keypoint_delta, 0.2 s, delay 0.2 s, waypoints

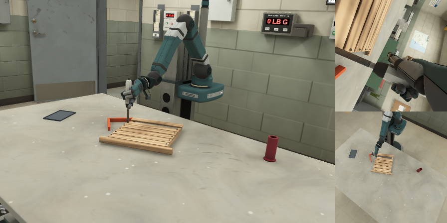R -214 351 1317, -92 34 -21, 19 -10 -98, 0, tips 65 96 79, 21 32 68, 4 34 58. Base. Camera 501, 2 29 96, 100 -6 0

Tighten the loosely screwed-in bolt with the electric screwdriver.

R500507500500498502499498502t499500501i500502496m501505496 B500500500
